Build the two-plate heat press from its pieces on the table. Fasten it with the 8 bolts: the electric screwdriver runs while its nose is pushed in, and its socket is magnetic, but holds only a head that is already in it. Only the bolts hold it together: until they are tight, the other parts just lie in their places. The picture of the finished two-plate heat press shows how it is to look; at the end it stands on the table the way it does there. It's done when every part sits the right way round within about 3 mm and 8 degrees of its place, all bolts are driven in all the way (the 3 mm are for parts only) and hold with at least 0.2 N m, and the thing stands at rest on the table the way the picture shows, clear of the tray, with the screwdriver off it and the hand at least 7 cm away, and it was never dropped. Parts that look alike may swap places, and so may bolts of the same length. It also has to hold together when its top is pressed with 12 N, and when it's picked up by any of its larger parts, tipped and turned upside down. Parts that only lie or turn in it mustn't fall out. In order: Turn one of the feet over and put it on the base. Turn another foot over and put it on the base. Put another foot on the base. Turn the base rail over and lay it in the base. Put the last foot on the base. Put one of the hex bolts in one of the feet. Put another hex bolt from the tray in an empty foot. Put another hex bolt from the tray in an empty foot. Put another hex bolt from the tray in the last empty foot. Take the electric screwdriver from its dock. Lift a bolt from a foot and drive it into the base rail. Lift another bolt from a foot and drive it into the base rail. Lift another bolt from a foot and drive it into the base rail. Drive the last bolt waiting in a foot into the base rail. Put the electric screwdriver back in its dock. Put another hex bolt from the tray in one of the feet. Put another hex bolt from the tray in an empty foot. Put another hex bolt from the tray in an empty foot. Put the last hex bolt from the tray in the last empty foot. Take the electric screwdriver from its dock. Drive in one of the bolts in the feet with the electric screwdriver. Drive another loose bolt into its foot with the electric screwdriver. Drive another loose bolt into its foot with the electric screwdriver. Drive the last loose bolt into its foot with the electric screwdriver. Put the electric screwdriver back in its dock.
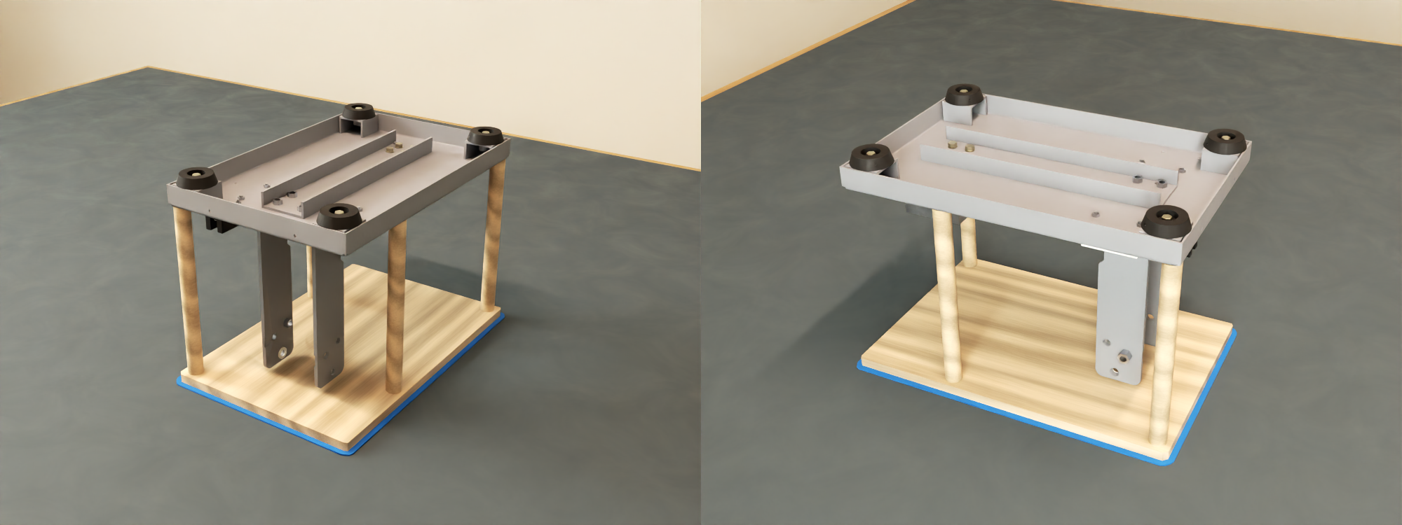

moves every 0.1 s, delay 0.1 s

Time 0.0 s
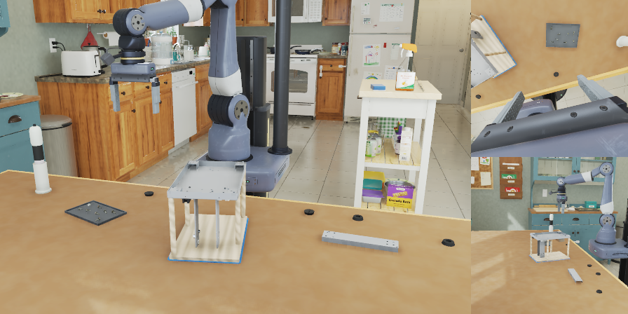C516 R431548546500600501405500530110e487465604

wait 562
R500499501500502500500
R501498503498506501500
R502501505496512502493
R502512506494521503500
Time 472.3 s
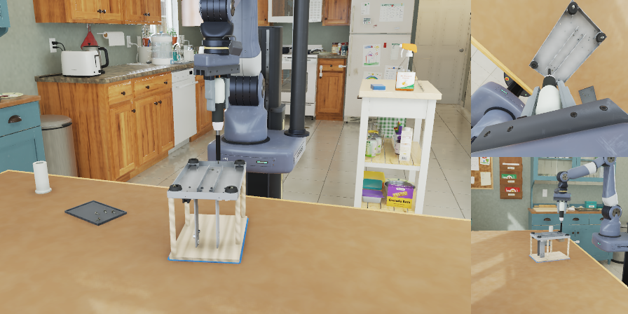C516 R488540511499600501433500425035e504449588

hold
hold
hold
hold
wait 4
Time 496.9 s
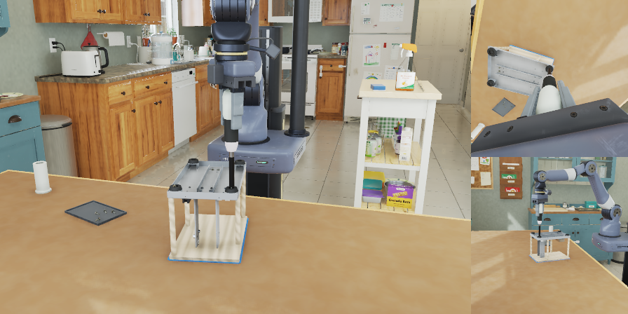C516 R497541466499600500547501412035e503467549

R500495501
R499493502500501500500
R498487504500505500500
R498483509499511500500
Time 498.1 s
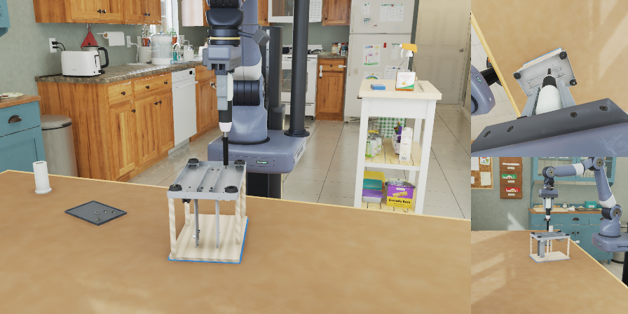C516 R493534485499600501467501406035e503455568

R493499533500528500500
R492500535500522500500
R492504537500513500500
R494507534
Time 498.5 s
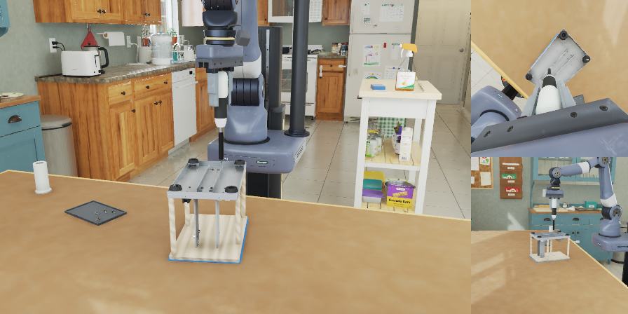C516 R490535499499600501434500424035e503451580

R495509523
R497510512
R499507505
R499503503500500500500
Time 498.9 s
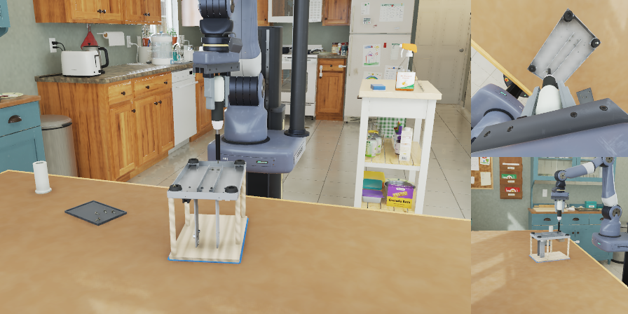C516 R488540508499600501434500425035e503450585

hold
hold
hold
hold
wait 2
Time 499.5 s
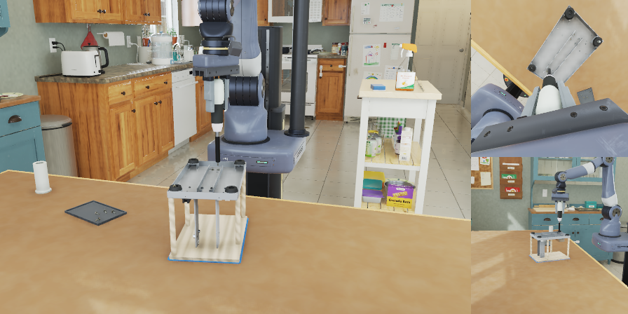C516 R488540508499600501434500425035e503450585

hold
hold
hold
hold
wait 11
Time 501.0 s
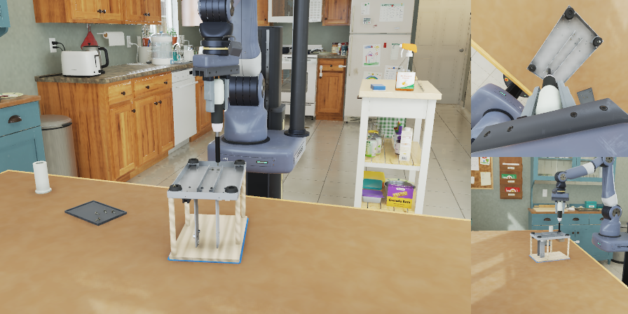C516 R488540508499600501434500425035e503450585

hold
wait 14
R499502501
R498507502
R498509502
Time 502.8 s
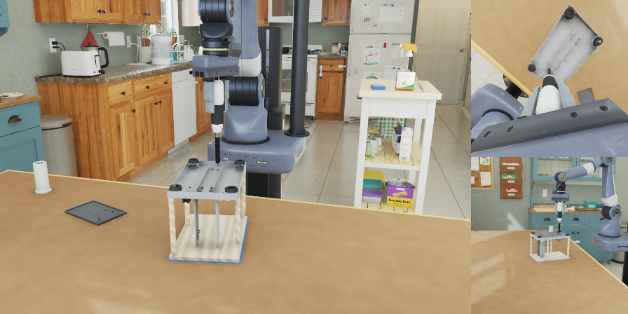C516 R488542508499600501434500425035e503450584

R499506502
R500503502
R500502501
R500501500
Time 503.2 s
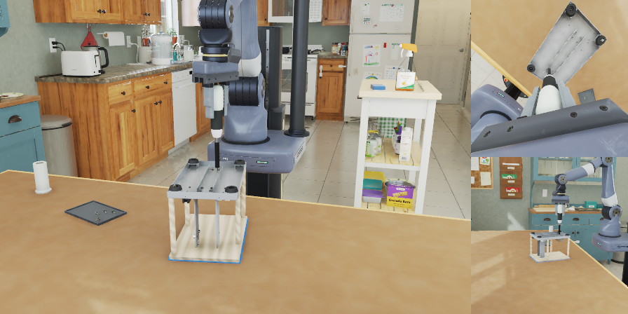C516 R488544509499600501434500425035e503450584

R500501501
R499501501
R499501501
hold
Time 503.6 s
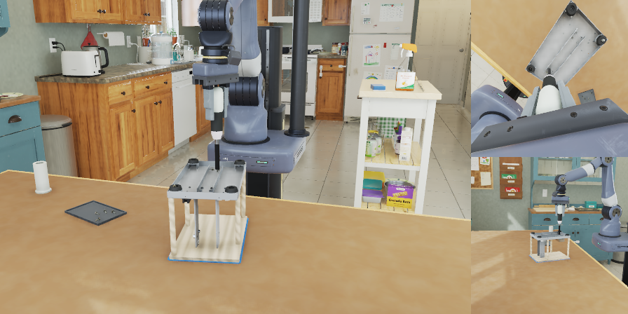C516 R488545509499600501434500425035e503450583

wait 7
R500500501
R500501501
R500502500
R500502500
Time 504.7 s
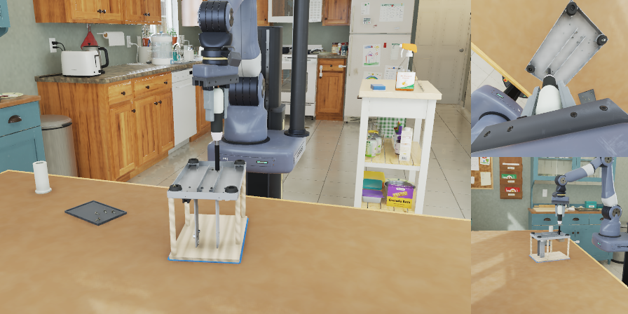C516 R488546509499600501434500425035e503450583

R500504501
R500504501
R500505501
R499505500
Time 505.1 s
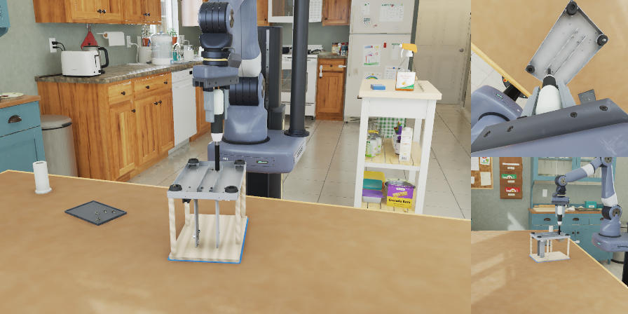C516 R488546509499600501434500425035e503450583

R499505501
hold
R500505501
hold
